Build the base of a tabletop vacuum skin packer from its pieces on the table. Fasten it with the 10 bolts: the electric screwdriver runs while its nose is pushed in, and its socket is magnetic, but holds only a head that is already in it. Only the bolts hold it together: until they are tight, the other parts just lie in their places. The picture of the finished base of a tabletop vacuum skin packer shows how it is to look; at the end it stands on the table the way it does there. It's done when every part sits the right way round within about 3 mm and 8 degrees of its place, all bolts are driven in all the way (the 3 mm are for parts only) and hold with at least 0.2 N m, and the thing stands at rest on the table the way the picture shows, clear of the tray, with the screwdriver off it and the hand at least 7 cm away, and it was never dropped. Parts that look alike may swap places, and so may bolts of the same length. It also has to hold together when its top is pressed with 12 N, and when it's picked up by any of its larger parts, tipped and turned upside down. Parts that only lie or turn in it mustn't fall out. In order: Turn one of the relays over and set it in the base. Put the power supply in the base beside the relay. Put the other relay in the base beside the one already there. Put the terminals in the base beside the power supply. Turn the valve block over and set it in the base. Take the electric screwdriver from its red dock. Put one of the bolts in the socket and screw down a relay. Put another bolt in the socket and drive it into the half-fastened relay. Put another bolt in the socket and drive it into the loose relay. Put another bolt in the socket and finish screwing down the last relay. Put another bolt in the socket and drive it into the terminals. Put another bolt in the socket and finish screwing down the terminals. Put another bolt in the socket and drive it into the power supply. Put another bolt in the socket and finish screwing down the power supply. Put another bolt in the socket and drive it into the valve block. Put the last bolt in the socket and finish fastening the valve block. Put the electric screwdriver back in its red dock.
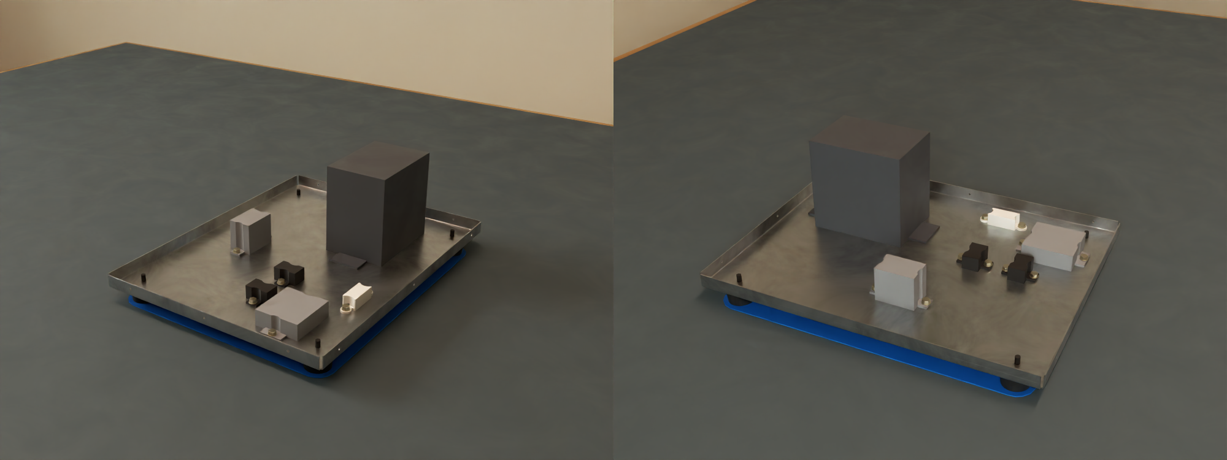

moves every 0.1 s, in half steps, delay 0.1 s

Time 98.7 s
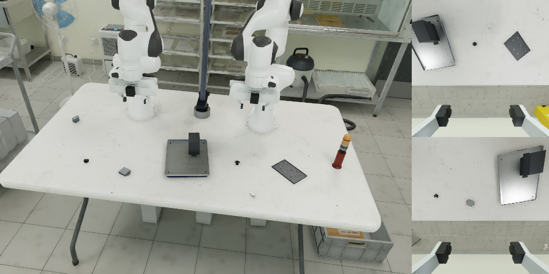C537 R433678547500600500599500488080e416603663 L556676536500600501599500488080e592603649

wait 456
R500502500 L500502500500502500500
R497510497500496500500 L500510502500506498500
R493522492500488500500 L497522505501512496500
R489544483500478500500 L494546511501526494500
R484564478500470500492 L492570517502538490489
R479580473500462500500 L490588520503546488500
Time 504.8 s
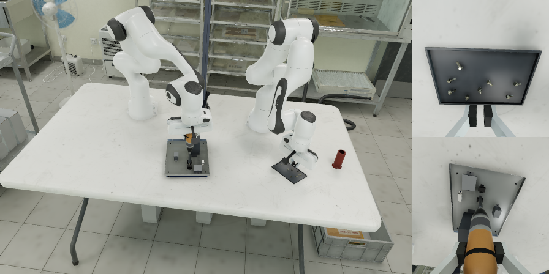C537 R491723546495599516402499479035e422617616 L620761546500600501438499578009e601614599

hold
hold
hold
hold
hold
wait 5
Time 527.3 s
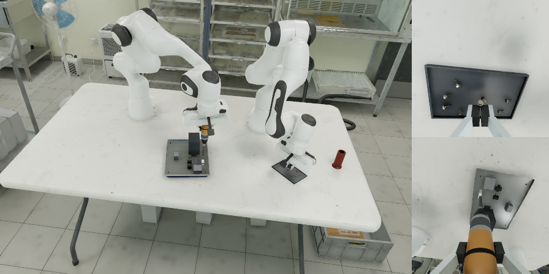C537 R510710546495598517402499479035e426621612 L609761541486599504433487573002e597615597

R533484499 L402482463505520536500
R533482501 L395484465500520537500
R533484499 L394484471496520536500
R533484499 L392486481492518535500
R533484499 L394484490486516536500
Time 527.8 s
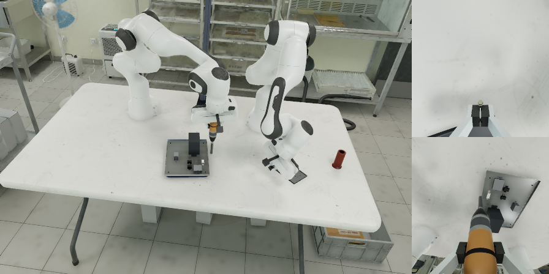C537 R519706546496598517402499479035e430624610 L581756533457590509455470584002e596616596

R533482499 L394482498482514537500
R533484501 L396480506475512540500
R531484500 L392482516470512545500
R531484500 L394482526467510550500
R523488499 L398480537466508556500
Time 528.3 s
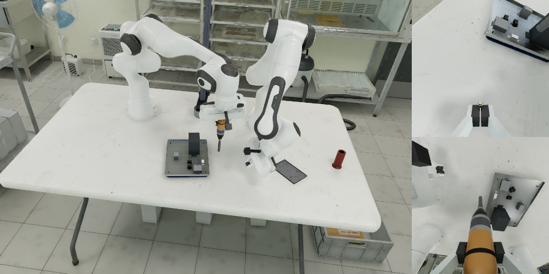C537 R527702546496599517402499479035e435627608 L553751535427568497476479595002e596616596

R516492499 L405478543463506560500
R515490499 L417482544465504558500
R516492501 L433486535470502553500
R514492501 L458490524482502537500
R510494500 L479496514491502521500
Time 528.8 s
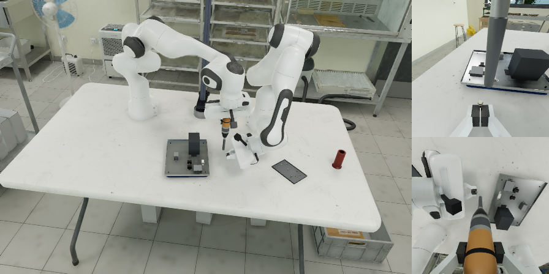C537 R531700546495598517402499479035e438629607 L533747545405526486485499599002e601622589

R506494499498500500500 L492498507496500509500
hold
L500500500
hold
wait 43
R502504502
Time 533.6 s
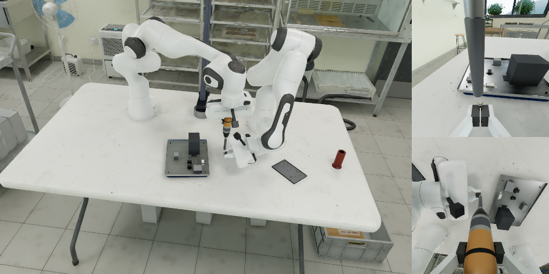C537 R532700546496599516402499479035e438629607 L532747546404522485485500599002e603623587

R501510504
R499512504
R500512500
R500510500
R500508500
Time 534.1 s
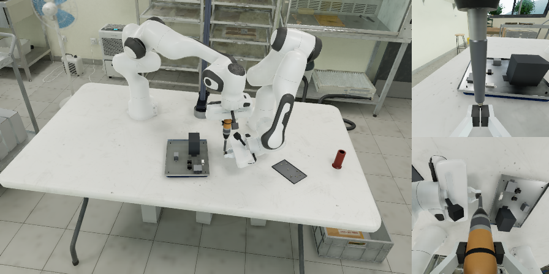C537 R532703546496599516402499479035e438630606 L532747546404522485485500599002e603623587

R500504500 L500498500
R500504500
R500502500
hold
R500500500
R500502500
R500502500500512500500
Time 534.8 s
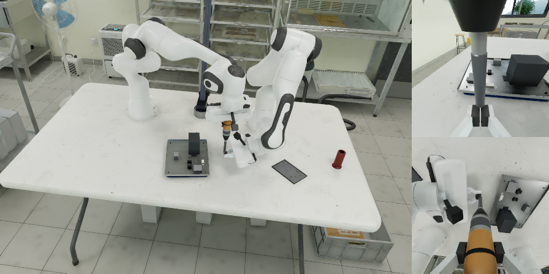C537 R532704546496599516402499479035e438630606 L532746546404522485485500599002e602623587

R500502500500528500500
R500502500500536500500
R500500500500538500500
R500500500500538500500
R500500500500536500500
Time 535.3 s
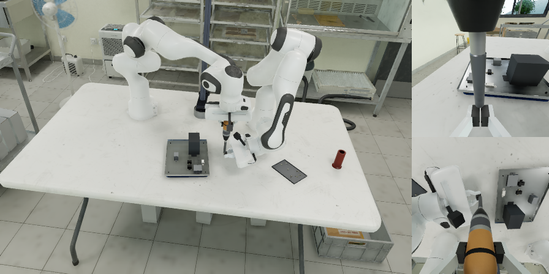C537 R532705546500599516400499507035e437628608 L532747546404522485485500599002e602623587

R500500500500536500500
R500500500500538500500
R500500500500538500500
R500500500500536500500
R500500500500536500500
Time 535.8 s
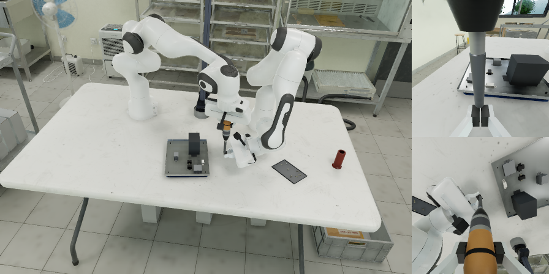C537 R533704546506599515408500539035e437626610 L532747546404522485485500599002e602623587

R500500500500536500500
R500498500500536500500
R500498500500538500500
R500500498500538500500
R500500498500536500500
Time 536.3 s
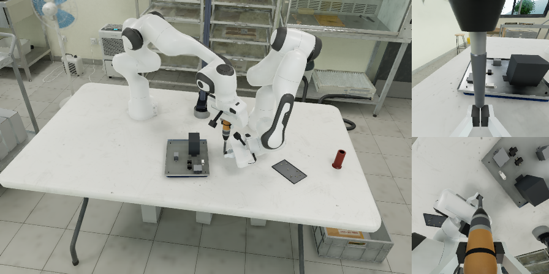C537 R533704546511599512430500571035e436623613 L532746546404522485485500599002e602623587

R498500500500524500500 L500500500
hold
hold
hold
hold
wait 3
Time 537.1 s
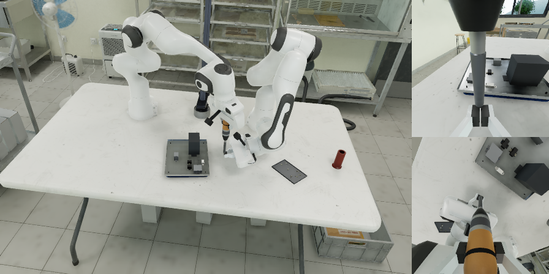C537 R532705546513599510441500580035e436622614 L532747546404522485485500599002e602623587

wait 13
R500498500
R500494500
hold
hold
hold
R500500500
hold
R500502502
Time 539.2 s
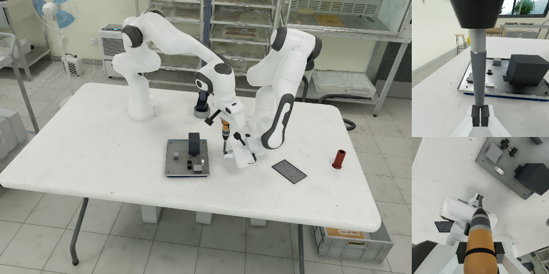C537 R532704546513599510441500580035e436622614 L532746546404522485485500599002e603623587

hold
R500502500
R500502500500492500500
R500500500500476500500
R500500500500466500500
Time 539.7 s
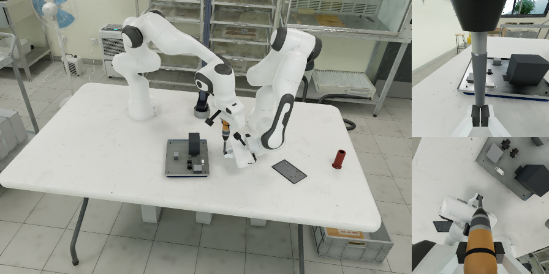C537 R532705546512599511434500575035e436623614 L532747546404522485485500599002e602623587

R500500500500462500500
R500500500500462500500
R500500500500464500500
R500500500500464500500
R500500500500464500500
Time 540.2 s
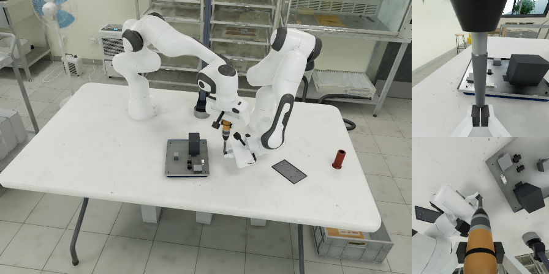C537 R532705546507599515412499547035e436625611 L532747546404522485485500599002e602623587

R500500500500462500500
R500502500500462500500
R500500500500464500500
R500500500500464500500
R500500502500464500500
